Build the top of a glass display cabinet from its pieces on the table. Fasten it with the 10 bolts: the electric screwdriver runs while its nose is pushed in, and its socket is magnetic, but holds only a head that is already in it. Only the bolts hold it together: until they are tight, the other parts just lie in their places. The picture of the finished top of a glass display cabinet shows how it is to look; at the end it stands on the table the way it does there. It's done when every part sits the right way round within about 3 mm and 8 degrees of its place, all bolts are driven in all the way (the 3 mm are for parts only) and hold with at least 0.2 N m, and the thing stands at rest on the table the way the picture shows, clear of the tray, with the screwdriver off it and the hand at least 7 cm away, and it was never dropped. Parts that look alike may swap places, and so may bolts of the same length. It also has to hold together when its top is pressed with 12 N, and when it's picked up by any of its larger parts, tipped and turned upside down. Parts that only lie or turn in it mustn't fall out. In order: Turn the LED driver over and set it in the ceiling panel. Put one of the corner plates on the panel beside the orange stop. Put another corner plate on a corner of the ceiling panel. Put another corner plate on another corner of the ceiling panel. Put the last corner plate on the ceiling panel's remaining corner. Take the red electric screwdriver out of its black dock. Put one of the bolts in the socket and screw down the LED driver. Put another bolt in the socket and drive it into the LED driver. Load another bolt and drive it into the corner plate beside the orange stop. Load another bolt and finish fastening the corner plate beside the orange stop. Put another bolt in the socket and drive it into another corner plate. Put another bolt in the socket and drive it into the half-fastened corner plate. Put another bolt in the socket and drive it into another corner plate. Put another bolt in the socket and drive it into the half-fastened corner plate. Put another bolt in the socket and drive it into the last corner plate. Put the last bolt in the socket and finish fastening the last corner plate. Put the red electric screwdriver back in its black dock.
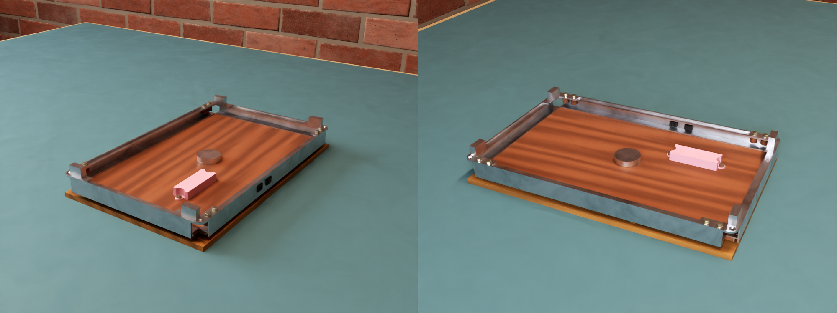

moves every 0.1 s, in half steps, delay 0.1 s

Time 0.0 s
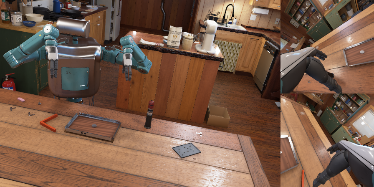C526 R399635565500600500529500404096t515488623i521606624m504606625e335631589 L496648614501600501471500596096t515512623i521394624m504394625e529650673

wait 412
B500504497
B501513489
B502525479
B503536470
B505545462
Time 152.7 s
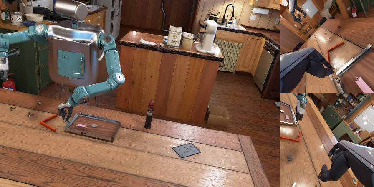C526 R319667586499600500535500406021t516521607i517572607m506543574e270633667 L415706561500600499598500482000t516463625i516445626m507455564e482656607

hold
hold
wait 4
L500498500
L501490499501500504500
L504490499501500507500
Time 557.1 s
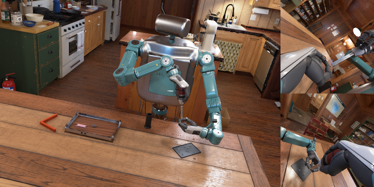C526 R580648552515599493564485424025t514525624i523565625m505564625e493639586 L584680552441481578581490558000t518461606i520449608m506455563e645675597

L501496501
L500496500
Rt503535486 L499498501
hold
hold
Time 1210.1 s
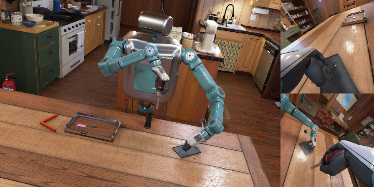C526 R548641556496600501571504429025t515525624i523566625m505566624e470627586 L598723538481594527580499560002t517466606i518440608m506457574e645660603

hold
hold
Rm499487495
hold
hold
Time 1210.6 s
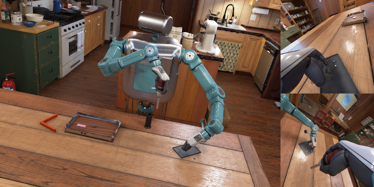C526 R548641556496600501571504429025t515525624i524566625m506566624e470627586 L598723538481594527580499560002t518466606i518440608m506457574e645660603

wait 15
L499500501500498500500
L496502504500494500500
L494504505500490500500
L493506507500488500500
L493506507500490500500
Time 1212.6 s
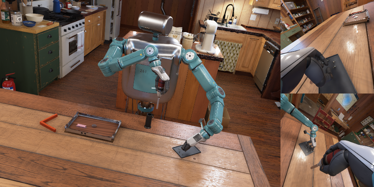C526 R548641556496600501571504429025t515525624i523566625m506566624e470627586 L598723538480594527577499564002t518466606i518440608m506457574e646660604

L494506505500490500500
Rm500487494 L494506505500490500500
L494506505500490500500
L494506505500492500500
L495508507500494500500
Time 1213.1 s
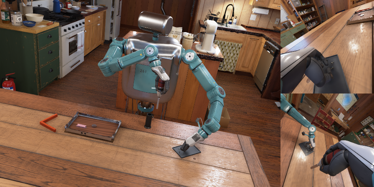C526 R548641556496600501571504429025t515525624i523566625m506566624e470627586 L596725540477594525571499571002t518466606i518440608m506457574e647661607

L496508504500496500500
L497508503500496500500
L497508503
Ri498486495 L499506501
L500506500
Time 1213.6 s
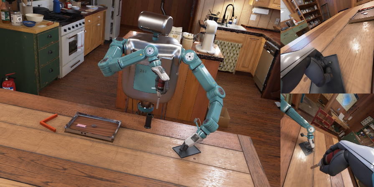C526 R548641556496600501571504429025t515525624i523566625m506566624e470627586 L595727541476594524568499573002t518466606i518440608m506457574e648662609

hold
L499504499
hold
L500504500
Rt503533488 L501504501
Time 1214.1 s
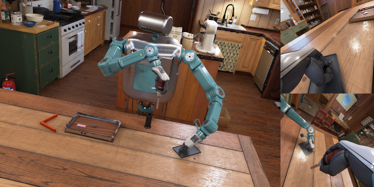C526 R548641556496600501571504429025t515525624i524566625m506566624e470627586 L594728540476594524568499573002t518466606i518440608m506457574e647662608

L500500500
L501500501
hold
Rt503533487
L500500500
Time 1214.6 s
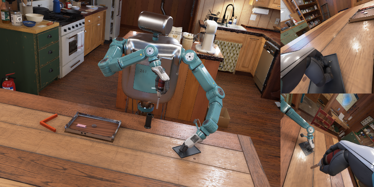C526 R548641555496600501571504429025t515525624i524566625m506566624e470627586 L595728540476594524568499573002t518466606i518440608m506457574e647662608

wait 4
L501504501
L501506501
hold
Rt504533487
hold
Li500499500
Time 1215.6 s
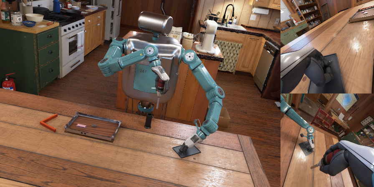C526 R548641556496600501571504429025t515525624i524566625m506566624e470627586 L595729540476594523568499573002t518465606i518441608m506457574e647662608

hold
Lt500497500i500503500
Lt500496501i500504501
Rt503533487
Li501504500
Li501505500
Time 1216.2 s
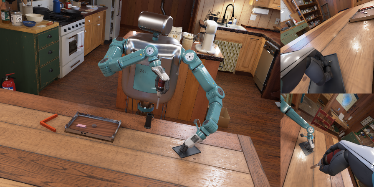C526 R548641556496600501571504429025t516525624i524566625m506566624e470627586 L595728540476594523568499573000t518462606i519444608m506457574e647662608

Lt499499500
Lt499497500i500503500
Lt499499500
Lt500499499i500502499m500500499
Lt500497498i500504498m500500497
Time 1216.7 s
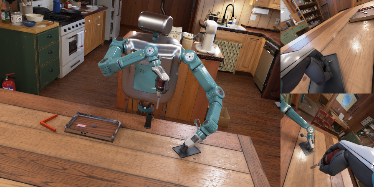C526 R548641556496600501571504429025t516525624i524566625m506566624e470627586 L595728540476594523568499573000t518461606i519448608m506457574e647662608

Lt500496497i501505497
Lm500500497
Lt500495497i501505497m500500497
L501502501m500500497
L501500501t500495498m500500497
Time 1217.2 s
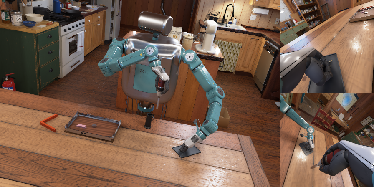C526 R548641556496600501571504429025t516525624i524566625m506566624e470627586 L595729540476594523568499573000t518461606i519448607m507457570e647662608

L500496500m500500497
L500490500m500500497
L500484500m500500497
L500484500m500500497
L500488500
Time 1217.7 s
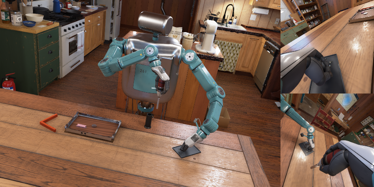C526 R548641556496600501571504429025t516525624i524566625m506566624e470627586 L595726541476594524568499573000t518461606i519448608m507456565e648661609

Lm500499498
hold
Lm500499499
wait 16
Ri498486496
hold
hold
hold
hold
hold
hold
hold
hold
hold
hold
hold
hold
hold
hold
R501500501499500499500m499487495 L499496501
R504506507495504488500 L494476503506500503500
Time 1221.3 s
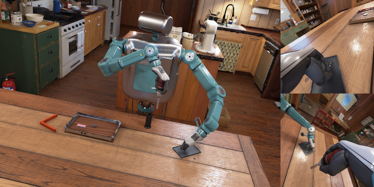C526 R548641556496600501571503429025t516525624i524566625m506566624e470627586 L595725540476594524568499573000t518461606i519448608m507455563e649661609

R506512513491510478500 L487454506511500509500
R509516513489512475500 L475438511522502518500
R511518509490510480500 L462434518534504526500
R513522499494506487500 L449438519544506533500
R510524493t502533487 L441442518550506538500
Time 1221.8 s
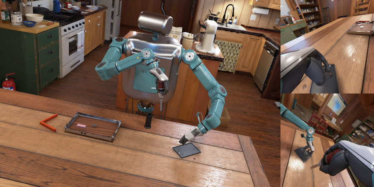C526 R551645558513599493564486425025t516525624i524566625m505566624e465637590 L588711544464583541569495572000t518461606i519448608m507455563e647659604

R506516495500502497500 L435444521557506543500
L432446523560506546500
L432452523561506547500
L435456524560506546500
L438462524557506543500
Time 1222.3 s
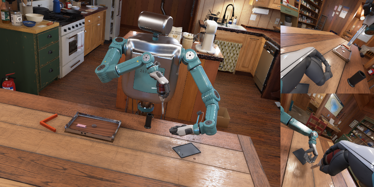C526 R552648557515599492563485424025t515525624i524566625m505566624e466639590 L570695551443532576577489563000t518461606i519448608m507455563e631665596

L442466523552506539500
L449470519544504533500
L460476515534504526500
L478486509522502515500
L493496504
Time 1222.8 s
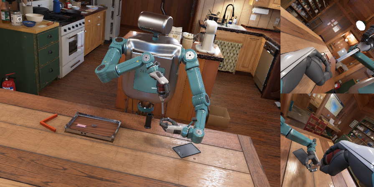C526 R552648557515599492563485424025t515525624i524566625m505566624e466639590 L557685556444482581583489555000t518461606i519448608m507455563e620671596

hold
hold
hold
hold
hold
hold
hold
hold
hold
hold
hold
hold
hold
Ri498486495
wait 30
Rm501487495
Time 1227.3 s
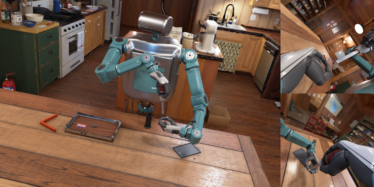C526 R552648557515599492563485424025t515525624i524566625m505566624e466639590 L557685556444480580583489555000t518461606i519448608m507455563e620671596

hold
hold
Lt501496498
Rm499487495
Rt503533487
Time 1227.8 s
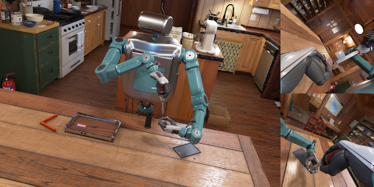C526 R552648557515599492563485424025t515525624i524566625m507566624e466639590 L557685556444480580583489555000t518461606i519448608m507455563e620671596

hold
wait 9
Rt504533487
hold
hold
hold
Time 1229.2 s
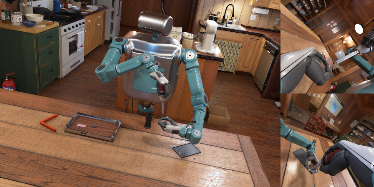C526 R552648557515599492563485424025t516525624i524566625m507566624e466639590 L557685556444480580583489555000t518461606i519448608m507455563e620671596

L500498500
L501494499
L501488499
L502486496
L502484496
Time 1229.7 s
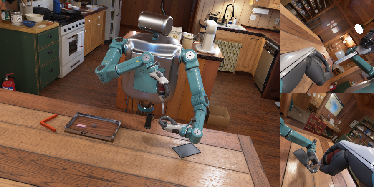C526 R552648557515599492563485424025t516525624i524566625m507566624e466639590 L557683556444480581583489555000t518461606i519448608m507455563e620671596

L501484499
L501488499
L501490499
L499492499e509494498
L500494500
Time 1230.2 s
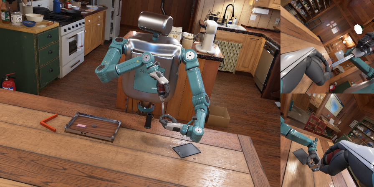C526 R552648557515599492563485424025t516525624i524566625m507566624e466639590 L557680555444480580583489555000t518461606i519448608m507455563e622670596

hold
L499498501
Rm499487494 L497498503
hold
L499498501
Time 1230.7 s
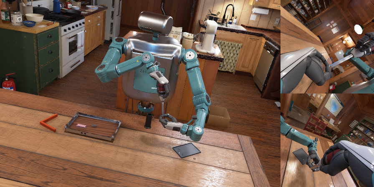C526 R552648557515599492563485424025t516525624i524566625m506566624e465639590 L557679555444480580583489555000t518461606i519448608m507455563e623670596

L499500501
hold
L499500501
hold
Rt503533487 L499498501497508497500
L499498501496516496500
L497498500496520496500
